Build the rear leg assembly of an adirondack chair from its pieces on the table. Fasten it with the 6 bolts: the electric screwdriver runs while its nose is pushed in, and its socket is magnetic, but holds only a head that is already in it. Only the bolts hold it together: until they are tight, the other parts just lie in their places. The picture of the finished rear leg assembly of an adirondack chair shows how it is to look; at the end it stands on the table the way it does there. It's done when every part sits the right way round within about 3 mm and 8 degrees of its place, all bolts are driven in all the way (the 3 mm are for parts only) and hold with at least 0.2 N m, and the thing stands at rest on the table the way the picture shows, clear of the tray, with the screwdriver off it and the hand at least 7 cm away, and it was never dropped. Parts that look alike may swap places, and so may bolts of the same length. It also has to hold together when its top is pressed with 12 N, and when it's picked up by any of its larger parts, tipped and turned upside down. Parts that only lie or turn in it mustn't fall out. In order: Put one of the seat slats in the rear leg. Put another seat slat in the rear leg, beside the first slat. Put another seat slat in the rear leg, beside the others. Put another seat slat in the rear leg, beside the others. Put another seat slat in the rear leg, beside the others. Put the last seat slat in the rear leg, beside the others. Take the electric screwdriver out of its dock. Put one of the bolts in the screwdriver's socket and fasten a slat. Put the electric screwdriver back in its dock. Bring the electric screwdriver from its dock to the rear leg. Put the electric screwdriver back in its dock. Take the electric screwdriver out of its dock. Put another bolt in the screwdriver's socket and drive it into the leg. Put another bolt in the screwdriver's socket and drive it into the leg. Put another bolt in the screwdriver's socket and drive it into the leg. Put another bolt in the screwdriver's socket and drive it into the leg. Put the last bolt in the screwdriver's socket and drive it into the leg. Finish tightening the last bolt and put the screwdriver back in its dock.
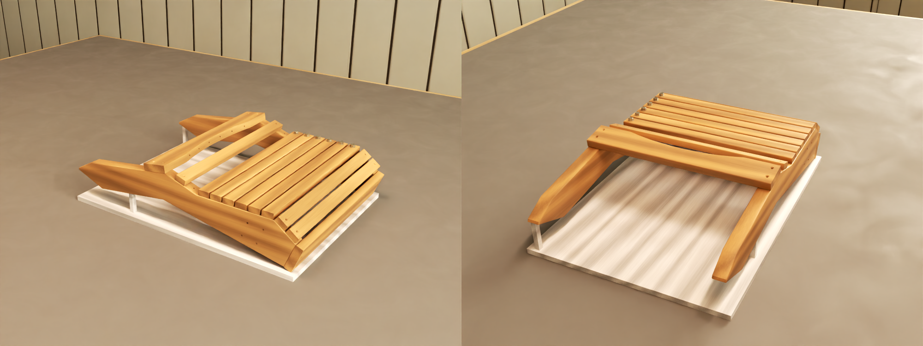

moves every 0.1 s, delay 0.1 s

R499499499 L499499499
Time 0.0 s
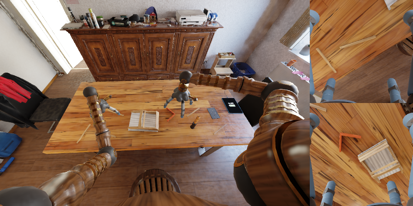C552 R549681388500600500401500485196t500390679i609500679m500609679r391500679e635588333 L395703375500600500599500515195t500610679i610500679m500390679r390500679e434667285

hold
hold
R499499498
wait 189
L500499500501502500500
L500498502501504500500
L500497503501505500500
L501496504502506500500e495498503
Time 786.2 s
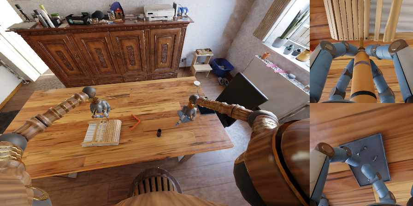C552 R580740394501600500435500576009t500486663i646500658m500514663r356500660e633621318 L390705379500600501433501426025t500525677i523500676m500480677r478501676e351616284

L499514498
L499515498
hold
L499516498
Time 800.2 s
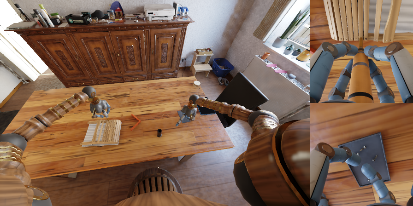C552 R580740393501600500435500576009t500486663i646500658m500514663r356500660e634621317 L391705378500600501433501426025t500521678i522500678m500476679r478500678e351616283

hold
hold
hold
hold
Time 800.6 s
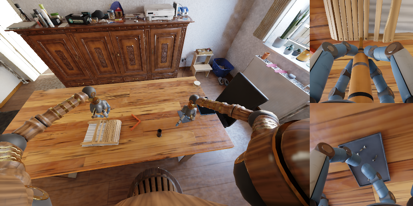C552 R581740393501600500435500576009t500486663i646500658m500514663r356500660e634621317 L391705378500600501433501426025t500521678i522500678m500476679r478500678e351616283

hold
hold
hold
hold
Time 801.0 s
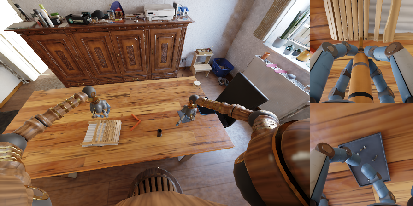C552 R580740393501600500435500576009t500486663i646500658m500514663r356500660e634621317 L391705378500600501433501426025t500521678i522500678m500476679r478500678e351616283

hold
hold
hold
hold
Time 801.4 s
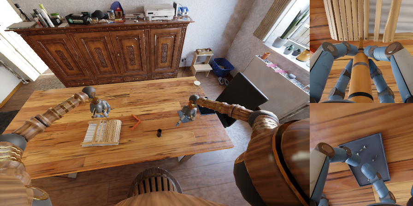C552 R581740393501600500435500576009t500486663i646500658m500514663r356500660e634621317 L391705378500600501433501426025t500521678i522500678m500476679r478500678e351616283

Li482499490
hold
hold
hold
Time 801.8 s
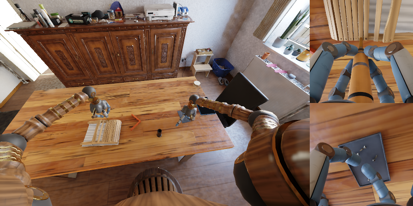C552 R581740393501600500435500576009t500486663i646500658m500514663r356500660e634621317 L391705378500600501433501426025t500521678i522500678m500476679r478500678e351616283

hold
hold
hold
hold
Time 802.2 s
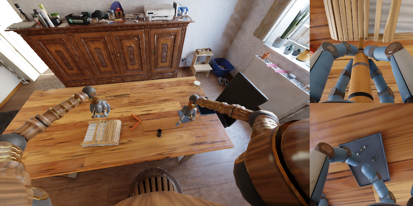C552 R581740393501600500435500576009t500486663i646500658m500514663r356500660e634621317 L391705378500600501433501426025t500521678i522500678m500476679r478500678e351616283

hold
hold
hold
hold
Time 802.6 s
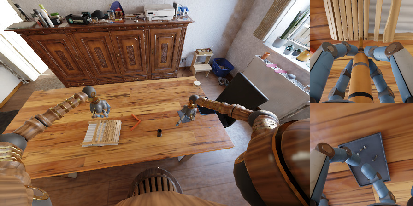C552 R581740393501600500435500576009t500486663i646500658m500514663r356500660e634621317 L391705378500600501433501426025t500521678i522500678m500476679r478500678e351616283

hold
Lt500487494
hold
hold
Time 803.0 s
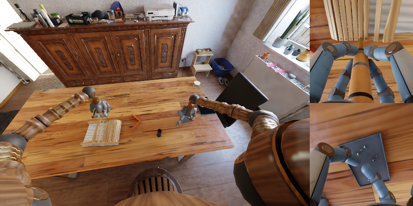C552 R580740393501600500435500576009t500486663i646500658m500514663r356500660e634621317 L391705378500600501433501426025t500521679i522500678m500476679r478500678e351616283

Li481499490m501520490
hold
L501506499e502500504
L501516498
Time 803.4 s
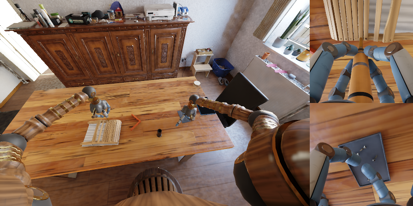C552 R580740393501600500435500576009t500486663i646500658m500514663r356500660e634621317 L391705378500600501433501426025t500521679i522499678m500476679r478500678e351616283

L501517498
L501516498t500487493i482503491m502520490
L501509499
L500499499
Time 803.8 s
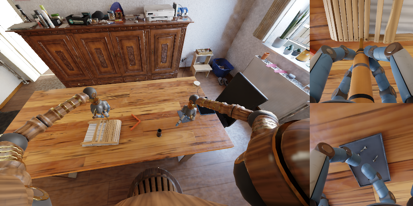C552 R580740394501600500435500576009t500486663i646500658m500514663r356500660e633621319 L390706379500600501434501425023t500521679i520492677m491479678r480508677e351616285

L500496499
L500496498i483507490r516493491
L501498497i482506490
hold
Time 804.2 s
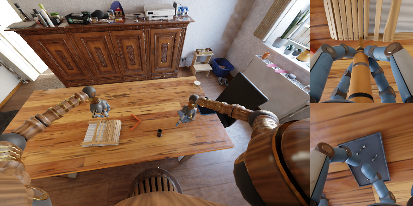C552 R581740393501600500435500576009t500486663i646500658m500514663r356500660e634621317 L391704378500600501433501425023t500521679i522494678m494478678r480507677e351615283

hold
Lr516494491
hold
Li482505490m505519489
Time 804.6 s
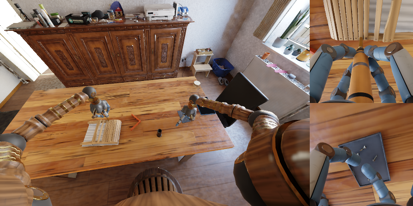C552 R581740393501600500435500576009t500486663i646500658m500514663r356500660e634621317 L391705378500600501433501426023t500521679i522494678m494478678r480507677e351615282

hold
hold
Lm504519490
Lr515495492
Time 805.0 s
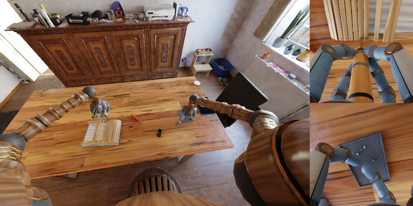C552 R581740393501600500435500576009t500486663i646500658m500514663r356500660e634621317 L391705378500600501433501426023t500521679i522494678m494478678r480507677e351615282

hold
hold
hold
hold
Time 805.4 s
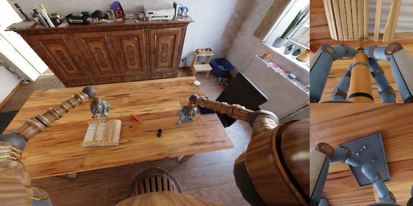C552 R581740393501600500435500576009t500486663i646500658m500514663r356500660e634621317 L391705378500600501433501426023t500521679i522493678m494478678r480507677e351615282

hold
hold
Li482504490
hold
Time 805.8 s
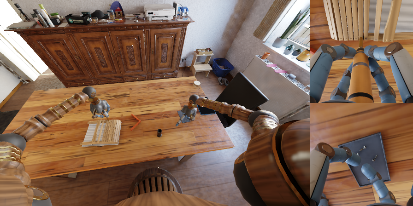C552 R581740393501600500435500576009t500486663i646500658m500514663r356500660e634621317 L391705378500600501433501426023t500521679i522493678m494478678r480507677e351615282

hold
hold
hold
hold
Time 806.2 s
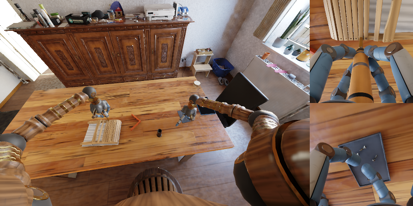C552 R581740393501600500435500576009t500486663i646500658m500514663r356500660e634621317 L391705378500600501433501426023t500521679i522493678m494478678r480507677e351615282

hold
hold
Lm504519489r516496491
hold
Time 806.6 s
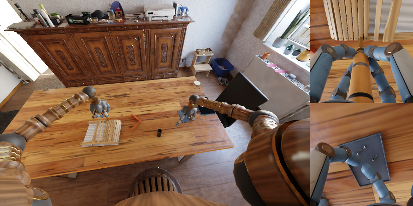C552 R581740393501600500435500576009t500486663i646500658m500514663r356500660e634621317 L391705378500600501433501426023t500521679i522493678m494478678r480507677e351615282

hold
hold
hold
hold
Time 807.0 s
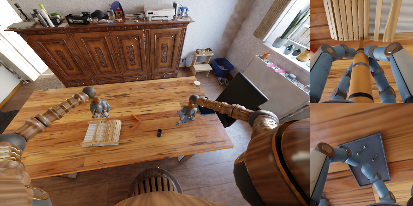C552 R581740393501600500435500576009t500486663i646500658m500514663r356500660e634621317 L391705378500600501433501426023t500521679i522493678m493478678r480507677e351615283

hold
hold
hold
hold
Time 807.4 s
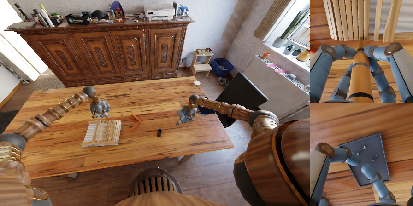C552 R581740393501600500435500576009t500486663i646500658m500514663r356500660e634621317 L391705378500600501433501426023t500521679i522493678m493478678r480507677e351615283

hold
hold
hold
hold
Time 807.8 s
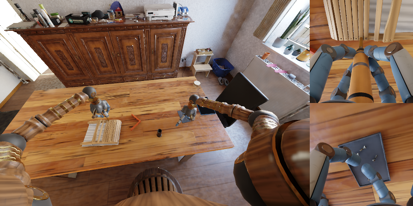C552 R581740393501600500435500576009t500486663i646500658m500514663r356500660e634621317 L391705378500600501433501426023t500521679i522493678m493478678r480507677e351615283

hold
hold
hold
Lt501486493
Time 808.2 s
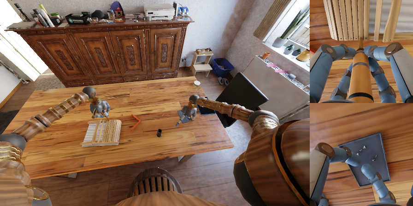C552 R581740393501600500435500576009t500486663i646500658m500514663r356500660e634621317 L391705378500600501433501426023t500521679i522493678m493478678r480507677e351615283

Lt501486493
Lm504518490
Lt501486492
Lt501486492
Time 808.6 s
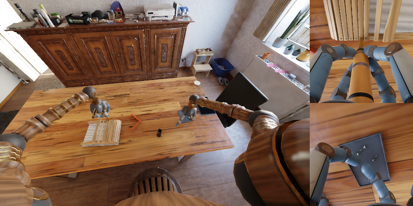C552 R581740393501600500435500576009t500486663i646500658m500514663r356500660e634621317 L391705378500600501433501426023t500521679i522493678m493478678r480507677e351615283

Lt501486492
hold
Lt500492496i489503495m502511494r510497495
Lt500499499i498500499m500502499r502499499
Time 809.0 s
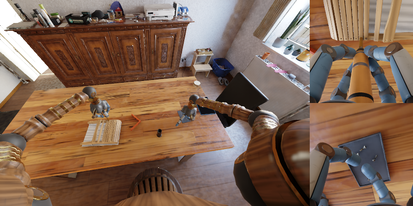C552 R581740393501600500435500576009t500486663i646500658m500514663r356500660e634621317 L391705378500600501433501426023t500521679i522493678m493478678r480507677e351615283

Lt500501500i501500500m500499500r499500500
Lt500501500i502500500m501499500r499500500
Lt500502500i502501500m501498500r499500500
Lt500502499i503500499m501498499r498500499
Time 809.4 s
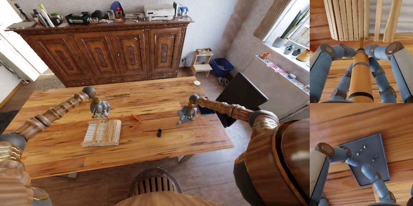C552 R580740393501600500435500576009t500486663i646500658m500514663r356500660e634621317 L391704378500600501433501426028t500524680i524493678m493476679r477508678e351615283

Lt500508499i507502500m503493500r492497500
Li506504500m504493500r490494500
Lt500505500i504505501m505495501r494494501
Lt500501500i502504501r498496501
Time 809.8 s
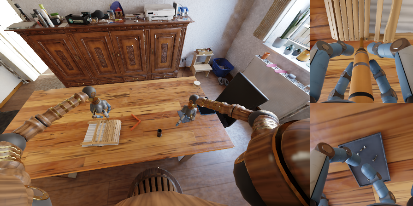C552 R580740393501600500435500576009t500486663i646500658m500514663r356500660e634621317 L391704378500600501433501426041t500531679i529496678m496470678r470503678e351615283

Li501503501m503500500
hold
Lt500495500i496501500m501505500r504499500
Li495501500r505499500
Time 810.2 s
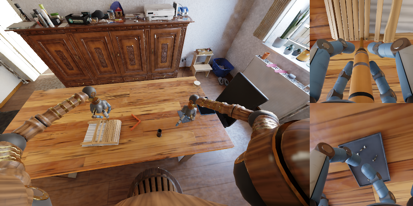C552 R580740393501600500435500576009t500486663i646500658m500514663r356500660e634621317 L391704378500600501433501426042t500531679i531499679m500469679r469501679e351615283

Lt500495500i495501500m500505500
Lt500495500i495500500m500505500r505500500
Lt500495500i495500500m500505500r505500500
Lt500495500i495500500m500505500r505500500
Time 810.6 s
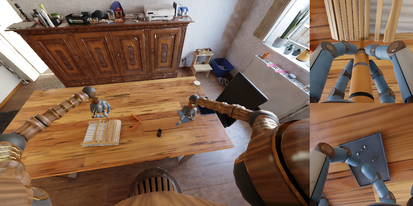C552 R580740393501600500435500576009t500486663i646500658m500514663r356500660e634621317 L391704378500600501433501426029t500524679i524500679m500475679r475500679e351615283

Lt500500499i494500500m500500499r501500500
Lt500496498i495500497m500506497r505500497
Lt500488493i484500490m500518490r517500490
Lt500480489i474500482m500529483r528500483
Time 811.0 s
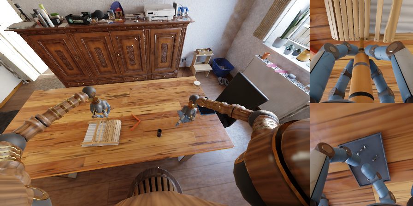C552 R580740393501600500435500576009t500486663i646500658m500514663r356500660e634621317 L391704378500600501433501426025t500522679i521500679m500477679r476500679e351615283

Lt500478487i470500480m500532480r532500480
Lr531500481
hold
hold
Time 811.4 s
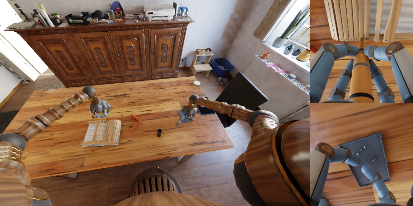C552 R580740393501600500435500576009t500486663i646500658m500514663r356500660e634621317 L391705378500600501433501426024t500521678i521500678m500478678r477500678e351615283

hold
hold
hold
hold
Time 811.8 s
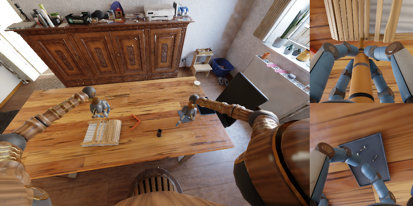C552 R580740393501600500435500576009t500486663i646500658m500514663r356500660e634621317 L391705378500600501433501426024t500521678i521500678m500478678r477500678e351615283

Lr530499481
hold
hold
hold
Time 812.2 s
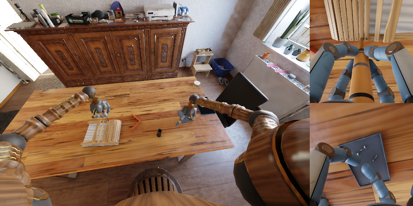C552 R580740393501600500435500576009t500486663i646500658m500514663r356500660e634621317 L391705378500600501433501426024t500521678i521500678m500478678r477500678e351615283

hold
hold
hold
hold
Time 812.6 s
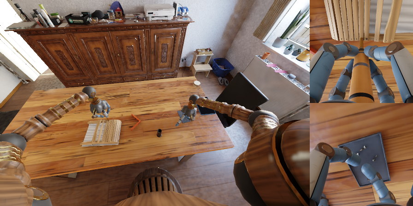C552 R580740393501600500435500576009t500486663i646500658m500514663r356500660e634621317 L391705378500600501433501426024t500521678i521500678m500478678r477500678e351615283

hold
Li471501481
hold
hold
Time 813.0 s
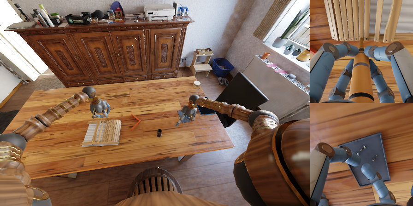C552 R580740393501600500435500576009t500486663i646500658m500514663r356500660e634621317 L391705378500600501433501426024t500521678i521500678m500478678r477500678e351615283

hold
hold
hold
hold
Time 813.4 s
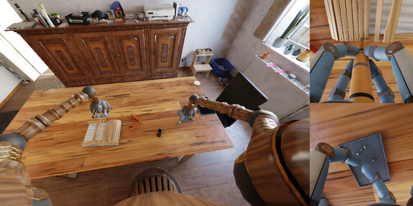C552 R580740393501600500435500576009t500486663i646500658m500514663r356500660e634621317 L391705378500600501433501426024t500521678i521500678m500478678r477500678e351615283

hold
hold
hold
hold
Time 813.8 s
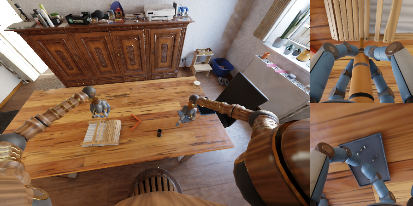C552 R580740393501600500435500576009t500486663i646500658m500514663r356500660e634621317 L391705378500600501433501426024t500521678i521500678m500478678r477500678e351615283

hold
hold
hold
hold
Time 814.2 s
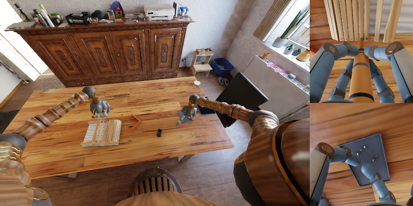C552 R580740393501600500435500576009t500486663i646500658m500514663r356500660e634621317 L391705378500600501433501426024t500521678i521500678m500478678r477500678e351615283

hold
hold
hold
hold
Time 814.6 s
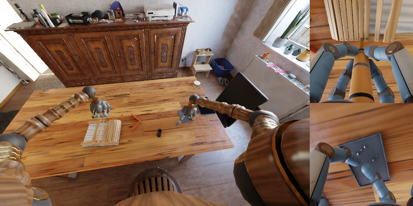C552 R580740393501600500435500576009t500486663i646500658m500514663r356500660e634621317 L391705378500600501433501426024t500521678i521500678m500478678r477500678e351615283

hold
hold
hold
hold
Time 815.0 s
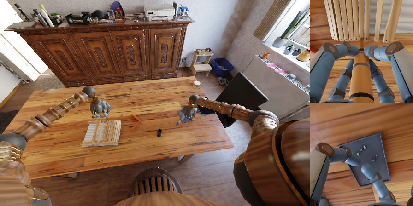C552 R580740393501600500435500576009t500486663i646500658m500514663r356500660e634621317 L391705378500600501433501426024t500521678i521500678m500478678r477500678e351615283

hold
hold
hold
hold
